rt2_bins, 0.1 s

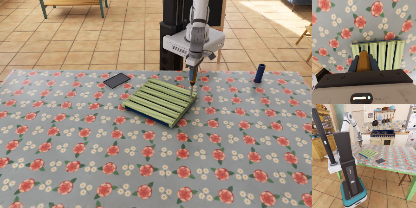R 332 -396 945, -1 0 -100, 21 -98 0, 30. Base. Camera 957 -1316 1672, -54 55 -64, 72 69 0

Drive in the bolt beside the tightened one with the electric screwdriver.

0 128 128 128 128 128 128 235 128 128 128
